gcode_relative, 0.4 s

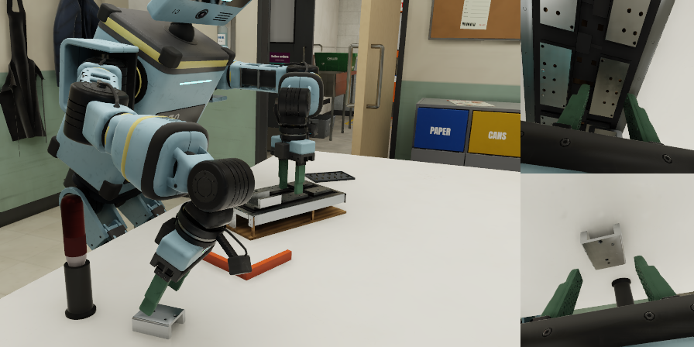R 464 -610 58, -47 -3 -88, 6 -100 0, 69. L 481 -75 90, -1 0 -100, 88 -48 0, 46. Base. Camera 851 -1163 422, -37 89 -25, 92 39 2

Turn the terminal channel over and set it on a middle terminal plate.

T1 G91 G1 X-5.3 Y0.4 Z-31.2 A-0.5 B0.0 C0.5 S68.9
T2 G91 G1 X0.1 Y-0.4 Z20.4
